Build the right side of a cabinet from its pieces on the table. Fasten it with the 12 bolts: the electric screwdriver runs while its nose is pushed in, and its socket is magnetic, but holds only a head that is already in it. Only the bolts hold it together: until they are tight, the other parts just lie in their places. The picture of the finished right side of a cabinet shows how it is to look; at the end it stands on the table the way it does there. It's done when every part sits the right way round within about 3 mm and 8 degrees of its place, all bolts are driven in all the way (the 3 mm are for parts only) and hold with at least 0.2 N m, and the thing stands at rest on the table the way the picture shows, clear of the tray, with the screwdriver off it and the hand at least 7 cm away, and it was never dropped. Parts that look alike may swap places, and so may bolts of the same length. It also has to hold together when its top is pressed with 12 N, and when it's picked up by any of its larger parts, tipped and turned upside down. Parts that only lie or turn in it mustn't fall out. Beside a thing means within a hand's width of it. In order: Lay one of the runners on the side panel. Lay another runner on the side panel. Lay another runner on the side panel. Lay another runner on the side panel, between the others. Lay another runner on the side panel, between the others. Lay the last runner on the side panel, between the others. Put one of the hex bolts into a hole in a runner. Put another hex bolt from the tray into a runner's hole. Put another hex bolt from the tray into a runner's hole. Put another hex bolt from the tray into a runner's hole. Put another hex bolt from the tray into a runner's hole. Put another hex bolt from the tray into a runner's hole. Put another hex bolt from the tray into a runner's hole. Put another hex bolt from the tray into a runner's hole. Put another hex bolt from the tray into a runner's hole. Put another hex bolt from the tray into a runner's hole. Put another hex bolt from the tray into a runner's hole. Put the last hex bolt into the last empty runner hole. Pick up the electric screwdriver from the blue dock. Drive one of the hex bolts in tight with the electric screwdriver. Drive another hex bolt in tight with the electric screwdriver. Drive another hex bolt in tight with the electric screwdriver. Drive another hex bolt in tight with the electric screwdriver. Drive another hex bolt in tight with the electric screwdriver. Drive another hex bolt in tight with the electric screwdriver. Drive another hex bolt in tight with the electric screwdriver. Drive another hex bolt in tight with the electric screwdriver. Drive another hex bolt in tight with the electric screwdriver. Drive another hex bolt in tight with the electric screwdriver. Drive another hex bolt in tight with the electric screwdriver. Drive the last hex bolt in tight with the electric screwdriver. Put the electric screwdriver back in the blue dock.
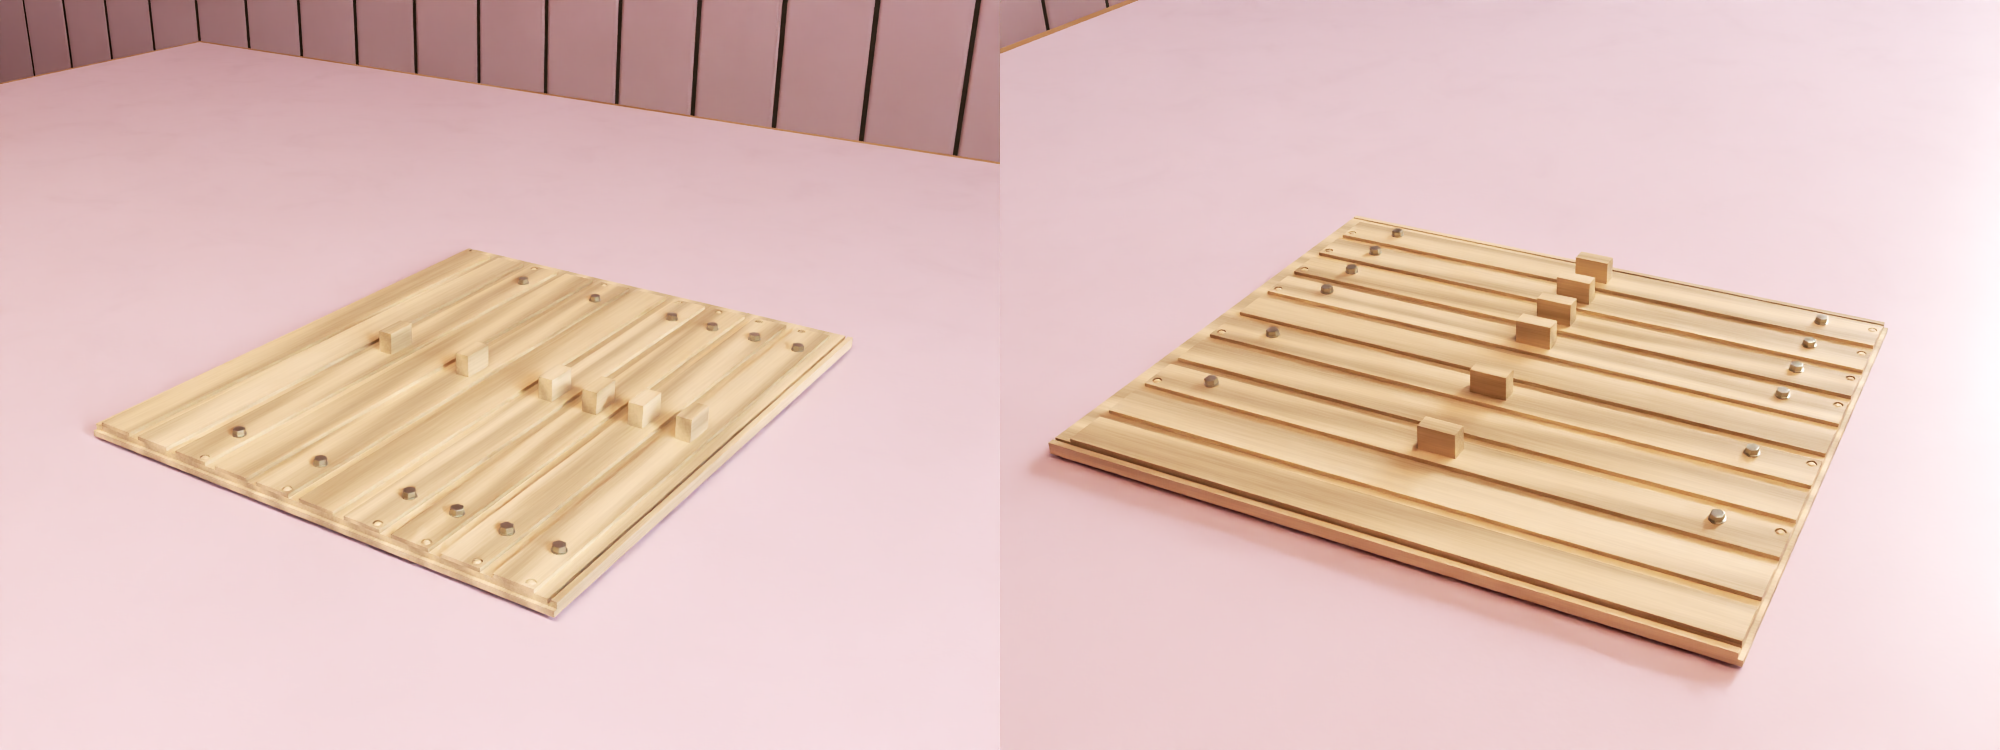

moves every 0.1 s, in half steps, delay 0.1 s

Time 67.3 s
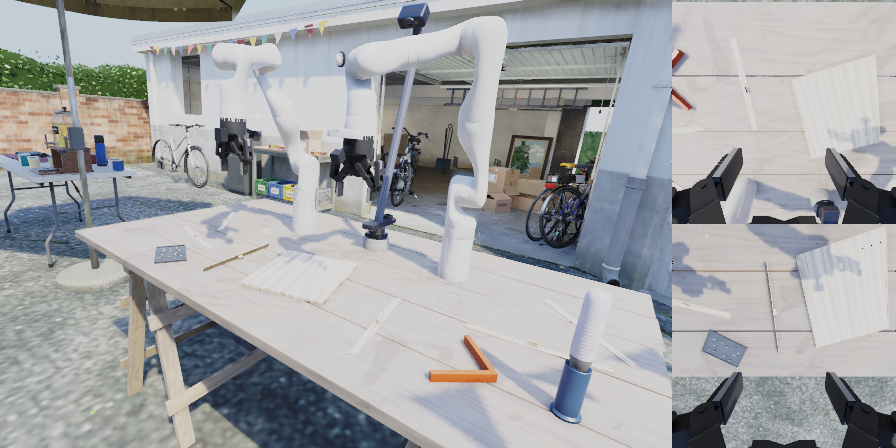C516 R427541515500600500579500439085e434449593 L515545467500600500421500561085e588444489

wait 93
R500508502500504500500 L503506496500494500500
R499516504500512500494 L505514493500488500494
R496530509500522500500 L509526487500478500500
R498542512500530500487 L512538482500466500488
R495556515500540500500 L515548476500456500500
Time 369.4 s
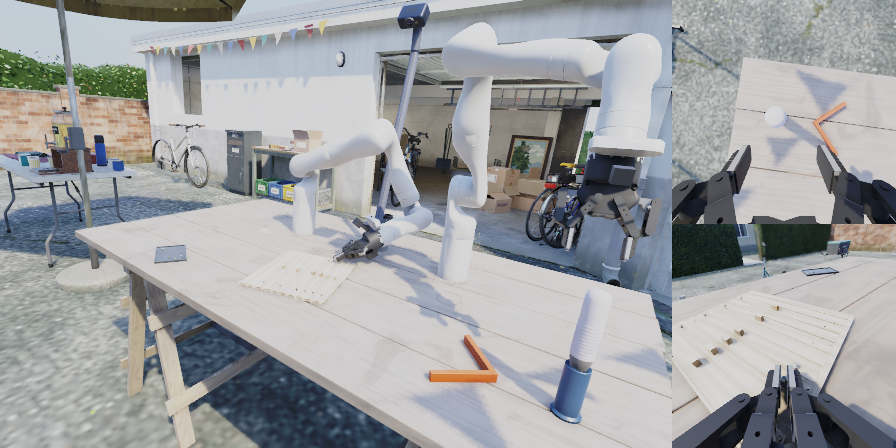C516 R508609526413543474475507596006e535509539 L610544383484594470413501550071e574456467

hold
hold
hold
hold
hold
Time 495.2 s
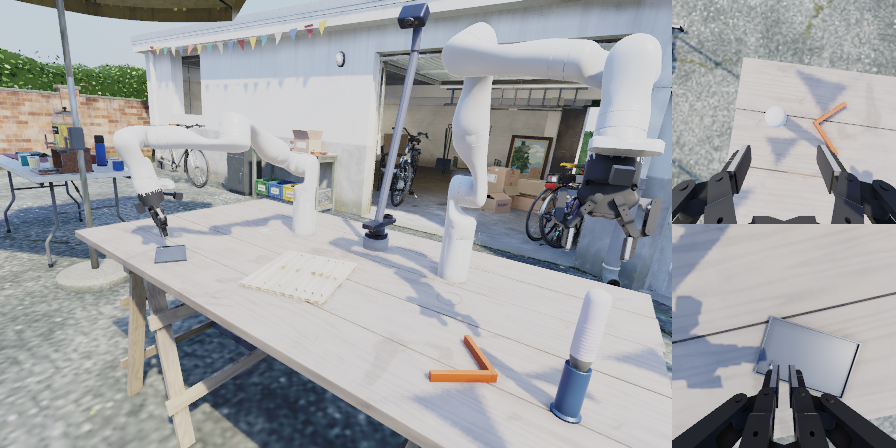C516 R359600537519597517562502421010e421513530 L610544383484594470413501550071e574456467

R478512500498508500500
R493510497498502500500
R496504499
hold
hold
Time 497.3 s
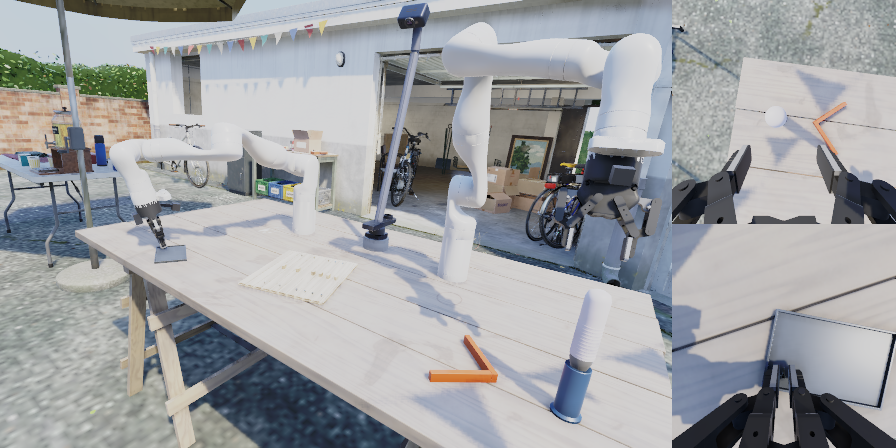C516 R357611540521597515556501417010e417520530 L610544383484594470413501550071e574456467

R502504498
R500502500
R500502500500500500495
R500502500500500500495
R500502500500500500495
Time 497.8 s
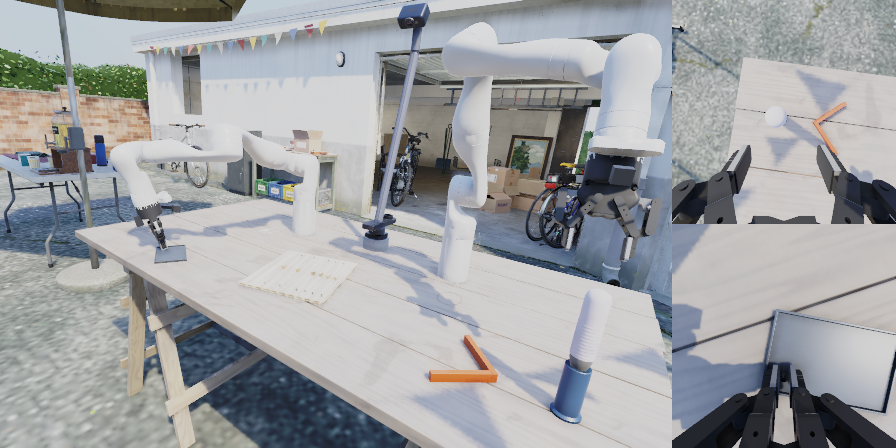C516 R358612540521597515556501417009e417520530 L610544383484594470413501550071e574456467

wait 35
R500498500500498500500
R500496500500496500500
R500492500500488500500
R500490500500480500500
R500492498500470500500
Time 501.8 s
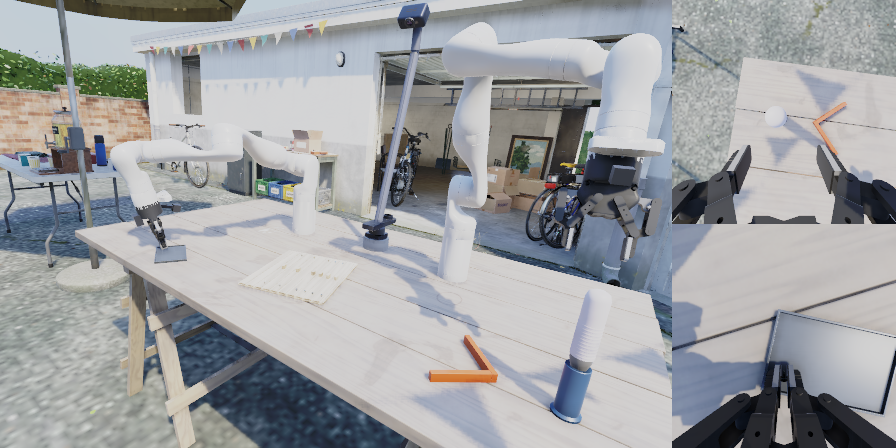C516 R358611541521597516559501419006e418520529 L610544383484594470413501550071e574456467

R500496500500462500500
R500498500500454500500
R502498502502452500500e528498483
R502498498502450500500
R500500500502450500500
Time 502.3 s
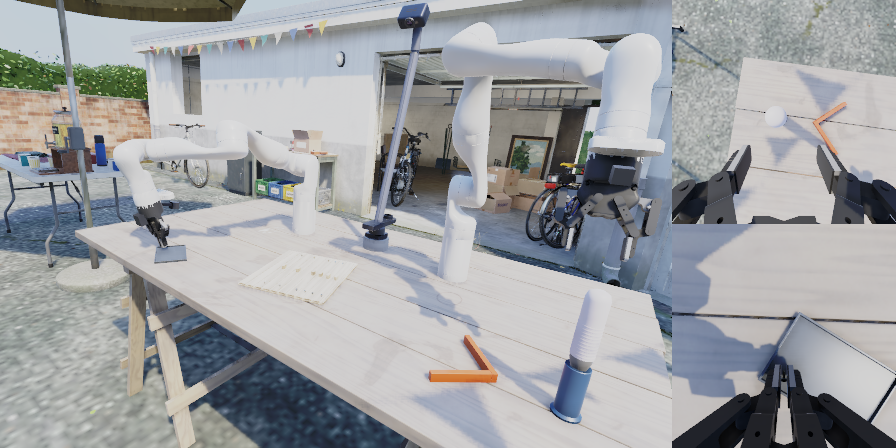C516 R358610541514597522584500445006e423518527 L610544383484594470413501550071e574456467

R500500502500450502500
R500500500500450502500
R500498498500452500500e535488486
R502500500502452500500
R502500498500452500500
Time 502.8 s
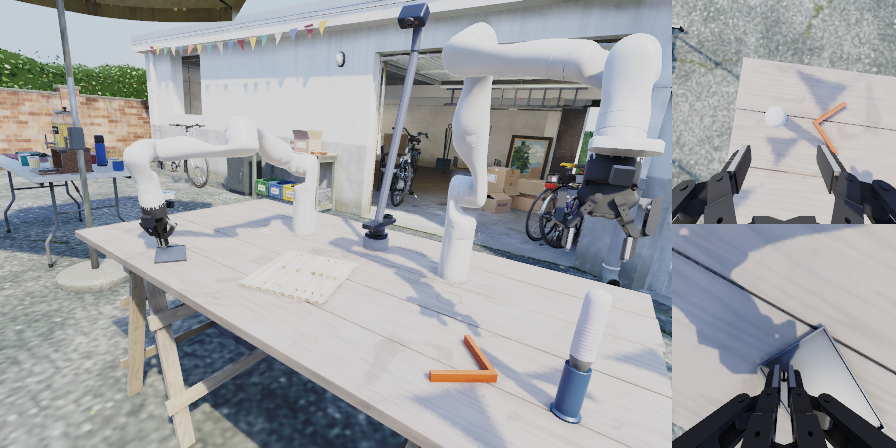C516 R357610541502597526599501489006e431514524 L610544383484594470413501550071e574456467

R501500496500452500500
R500498500502454502500
R502500500500454502500
R500502498500456500500
R498502500502460500500
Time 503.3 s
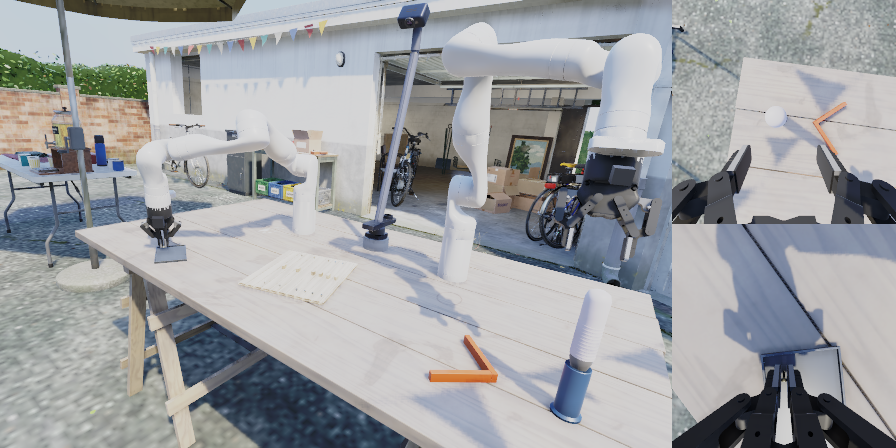C516 R358610541491597524595501532006e439508523 L610544383484594470413501550071e574456467

R503506496500468500500e519488497
R500506498500478502500
R499508504500488500500
R502508498
hold
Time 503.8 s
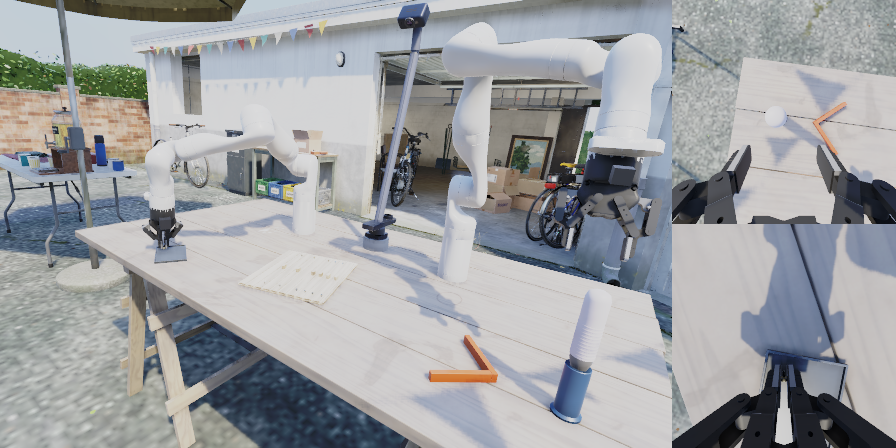C516 R357611541485596522583500556006e442505523 L610544383484594470413501550071e574456467

hold
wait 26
R500502500500500500507
hold
hold
hold
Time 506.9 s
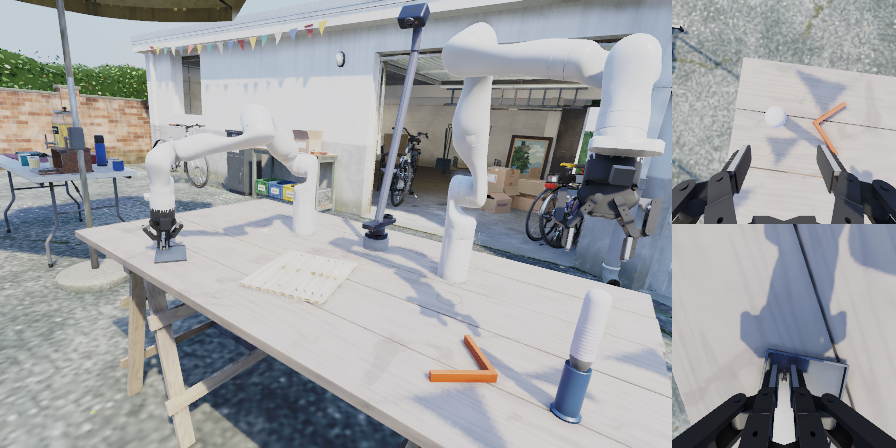C516 R357612541485596522583501556014e442505523 L610544383484594470413501550071e574456467

R500500500
R500494500
R500488498504500503500
R501480496509500506500
R506480491516498511500
R508482489524500515500
